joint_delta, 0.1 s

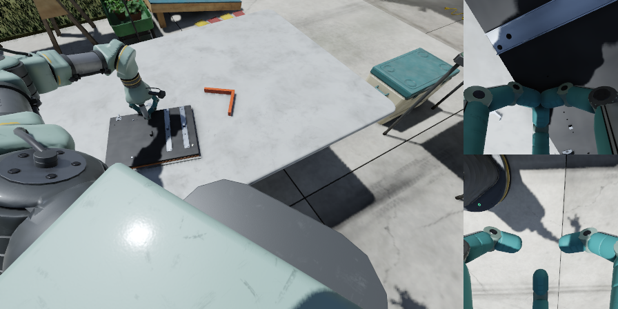R joints 133 66 -126 122 -106 102 -98, 384 -345 1029, 0 0 -100, 43 -90 0, 43, tips 0 -30 133, 26 15 133, -25 14 133. L joints 52 77 -72 80 -118 83 -152, 391 586 783, -1 0 -100, -65 -76 1, 1, tips 0 8 132, 8 -4 132, -7 -4 132. Torso joints 354. Base. Head 30 59. Camera 83 35 1373, 45 26 -85, 50 -87 0

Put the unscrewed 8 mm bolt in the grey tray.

R500500500500500500500501t500500500i500500500m500500500 L489499514497499503661499t500498499i496502498m504502498 E499500
